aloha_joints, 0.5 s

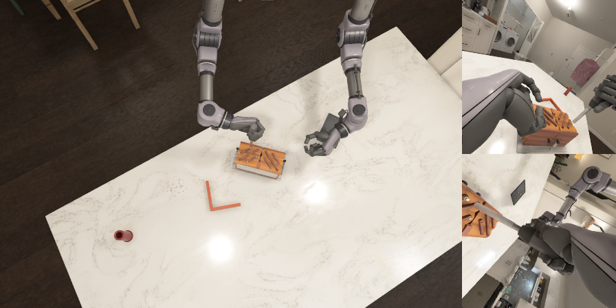R joints -3 12 86 -89 70 2, 464 -107 281, 83 52 -23, -54 84 -6, 0, tips 63 97 78, 20 33 77, 5 29 63, -10 29 60, -27 40 71. L joints -4 4 92 78 -58 -9, 440 70 200, -8 -93 -36, -99 12 -7, 2, tips 16 -34 108, 22 -58 110, 5 -44 74, -11 -40 66, -27 -38 59. Torso joints 630. Base. Camera 820 -215 1358, -29 0 -96, 2 100 0
[-0.065, 0.077, 1.610, 1.368, -1.005, -0.161, 0.02, 0.016, -0.034, 0.108, 0.022, -0.058, 0.110, 0.005, -0.044, 0.074, -0.011, -0.040, 0.066, -0.027, -0.038, 0.059, -0.053, 0.207, 1.496, -1.550, 1.222, 0.034, 0.00, 0.063, 0.097, 0.078, 0.020, 0.033, 0.077, 0.005, 0.029, 0.063, -0.010, 0.029, 0.060, -0.027, 0.040, 0.071, 0.630, 0.000, 0.000, 0.000]

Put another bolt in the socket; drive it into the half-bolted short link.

[-0.046, 0.087, 1.650, 1.210, -1.145, -0.375, 0.01, 0.016, -0.034, 0.108, 0.022, -0.059, 0.110, 0.005, -0.044, 0.074, -0.011, -0.040, 0.066, -0.027, -0.038, 0.059, -0.073, 0.198, 1.518, -1.457, 1.269, -0.041, 0.00, 0.065, 0.095, 0.080, 0.021, 0.034, 0.073, 0.005, 0.031, 0.059, -0.010, 0.030, 0.057, -0.028, 0.040, 0.070, 0.630, 0.000, 0.000, 0.000]
